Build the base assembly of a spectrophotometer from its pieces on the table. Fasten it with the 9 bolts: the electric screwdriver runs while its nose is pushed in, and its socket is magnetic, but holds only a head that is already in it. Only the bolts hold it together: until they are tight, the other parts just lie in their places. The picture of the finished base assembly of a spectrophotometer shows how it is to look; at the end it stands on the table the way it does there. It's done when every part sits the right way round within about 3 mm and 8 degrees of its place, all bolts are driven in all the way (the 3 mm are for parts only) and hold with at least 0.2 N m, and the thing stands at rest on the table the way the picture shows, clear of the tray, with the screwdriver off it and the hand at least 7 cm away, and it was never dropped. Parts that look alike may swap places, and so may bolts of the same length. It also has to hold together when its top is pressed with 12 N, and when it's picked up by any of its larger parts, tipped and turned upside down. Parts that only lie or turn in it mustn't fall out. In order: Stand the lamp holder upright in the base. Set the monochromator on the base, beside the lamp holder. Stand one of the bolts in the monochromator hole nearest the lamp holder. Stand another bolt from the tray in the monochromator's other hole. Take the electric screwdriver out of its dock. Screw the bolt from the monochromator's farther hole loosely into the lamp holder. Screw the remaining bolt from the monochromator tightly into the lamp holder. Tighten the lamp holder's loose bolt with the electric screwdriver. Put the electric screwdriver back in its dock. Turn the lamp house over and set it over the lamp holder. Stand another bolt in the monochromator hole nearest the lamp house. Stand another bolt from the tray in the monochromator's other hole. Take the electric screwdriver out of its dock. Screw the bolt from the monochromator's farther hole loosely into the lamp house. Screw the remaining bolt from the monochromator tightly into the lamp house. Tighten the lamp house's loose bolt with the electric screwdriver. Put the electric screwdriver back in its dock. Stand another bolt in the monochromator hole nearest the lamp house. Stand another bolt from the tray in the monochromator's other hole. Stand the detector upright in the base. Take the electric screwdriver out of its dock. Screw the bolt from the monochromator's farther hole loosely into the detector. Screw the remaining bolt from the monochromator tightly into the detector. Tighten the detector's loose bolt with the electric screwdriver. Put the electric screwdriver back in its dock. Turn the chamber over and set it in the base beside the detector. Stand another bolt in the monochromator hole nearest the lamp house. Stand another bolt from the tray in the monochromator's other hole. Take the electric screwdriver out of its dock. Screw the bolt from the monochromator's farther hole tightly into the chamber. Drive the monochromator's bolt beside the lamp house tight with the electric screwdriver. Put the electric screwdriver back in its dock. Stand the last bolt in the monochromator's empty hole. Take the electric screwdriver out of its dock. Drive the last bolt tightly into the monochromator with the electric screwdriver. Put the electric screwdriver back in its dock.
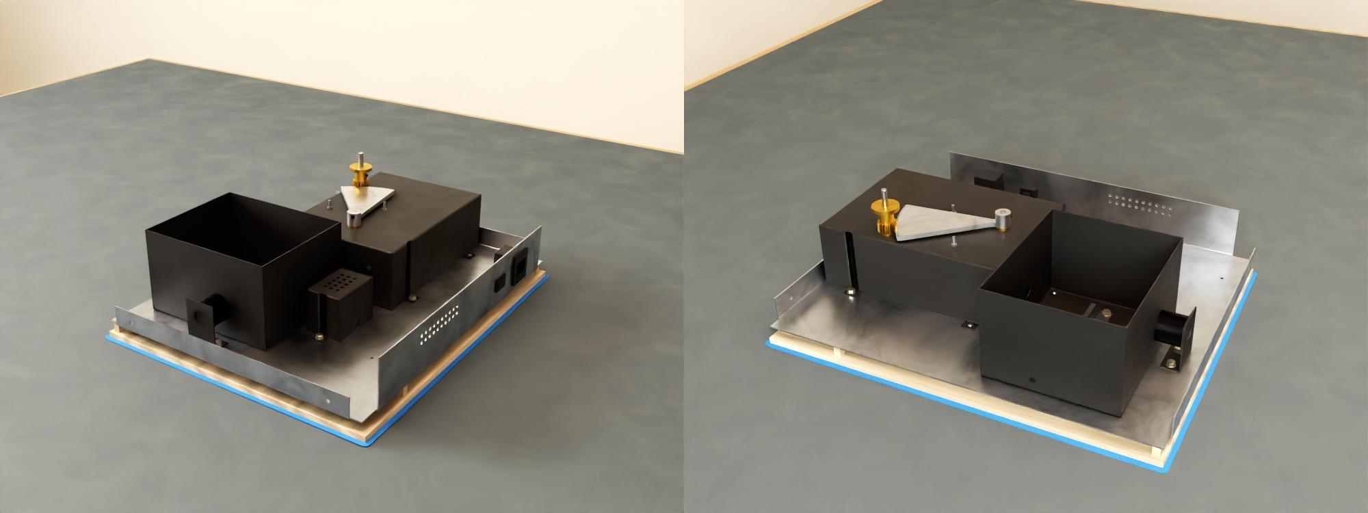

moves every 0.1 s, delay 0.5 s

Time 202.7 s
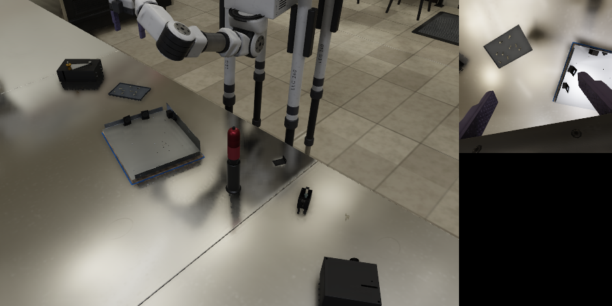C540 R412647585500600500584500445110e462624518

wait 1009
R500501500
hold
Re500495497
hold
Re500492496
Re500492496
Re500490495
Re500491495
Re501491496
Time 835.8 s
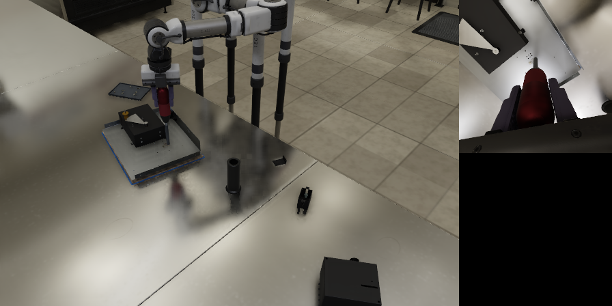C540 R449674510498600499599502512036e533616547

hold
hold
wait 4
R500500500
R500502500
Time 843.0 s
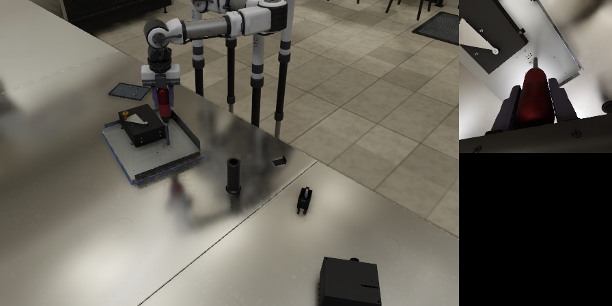C540 R449674510498600499599502512036e533616547

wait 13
R500499500
hold
hold
hold
hold
hold
hold
hold
hold
hold
hold
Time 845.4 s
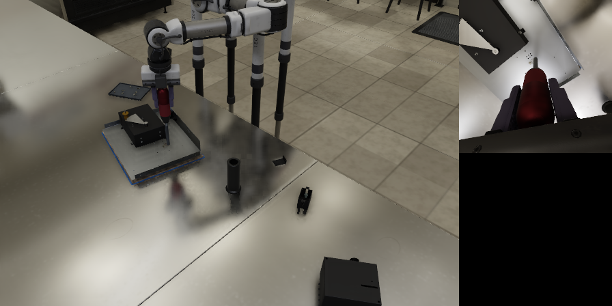C540 R449675510498600499599502512036e533616547

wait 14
R500499500
R500500500
hold
hold
hold
hold
hold
hold
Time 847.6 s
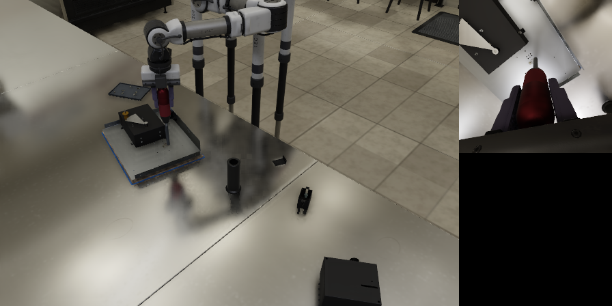C540 R449675510498600499599502512036e533617547

hold
hold
hold
hold
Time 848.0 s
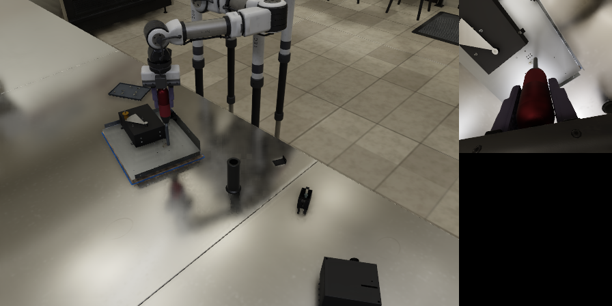C540 R449675510498600499599502512036e533617547

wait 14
R500499500
R500500500
hold
hold
hold
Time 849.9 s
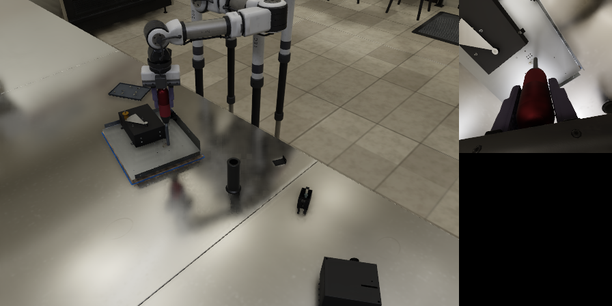C540 R449675510498600499599502512036e533617547

hold
hold
hold
hold
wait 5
